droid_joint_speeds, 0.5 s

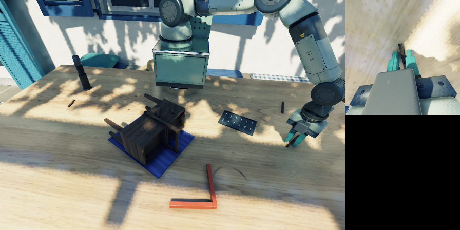R joints -63 74 -18 64 24 45 88, 353 467 20, 0 0 -100, -72 -69 0, 19. Camera 816 61 502, -74 -9 -66, -14 99 1

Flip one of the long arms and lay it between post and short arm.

[0.00, 0.02, 0.00, -0.02, 0.00, 0.00, 0.00, 1.00]
